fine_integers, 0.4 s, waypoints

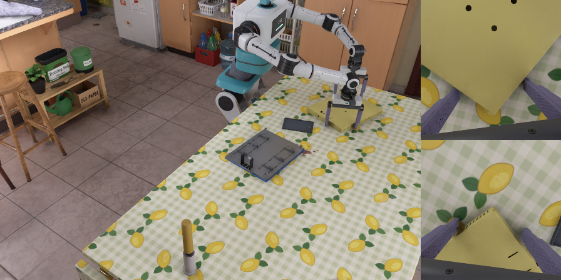R 590 -228 17, -2 6 -100, -96 -28 0, 128. L 553 71 16, 2 -5 -100, -96 -28 0, 128. Base. Camera 802 -1926 1153, -39 69 -61, 88 48 -2
58988,-22816,1688,-24830,18599,802,12772,55344,7071,1600,24929,-18612,726,12777,0,0,0

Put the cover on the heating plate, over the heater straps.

58803,-21014,1709,-24737,18541,997,12772,55515,5509,1666,24817,-18530,919,12778,-10,-5,-3
